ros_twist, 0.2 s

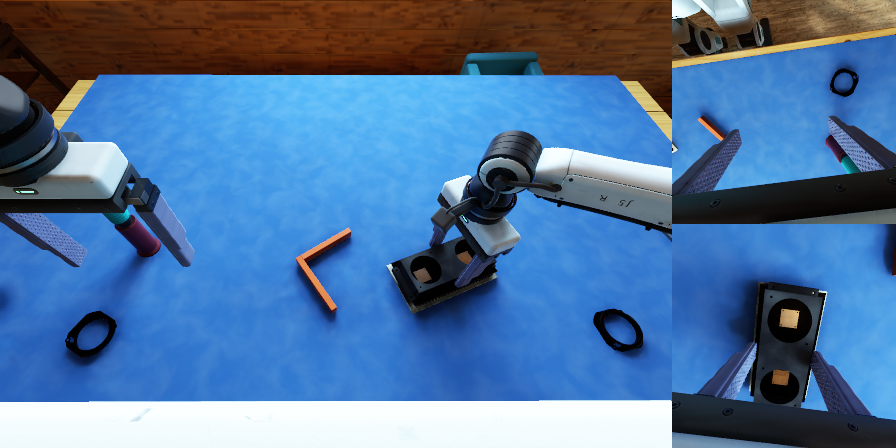R 429 -216 55, 0 0 -100, 93 37 0, 80. L 340 259 243, -1 0 -100, 0 100 0, 128. Base. Head 0 56. Camera 141 0 605, 56 0 -83, 0 -100 0

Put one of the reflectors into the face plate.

right_twist: {linear: {x: -0.005, y: -0.002, z: 0.109}, angular: {x: 0.00, y: 0.00, z: 0.00}}
right_gripper: {position: 0.080}
left_twist: {linear: {x: 0.000, y: 0.000, z: 0.000}, angular: {x: 0.00, y: 0.00, z: 0.00}}
left_gripper: {position: 0.128}
cmd_vel: {linear: {x: 0.000, y: 0.000}, angular: {z: 0.00}}
head: {pan: 0.00, tilt: 0.00}
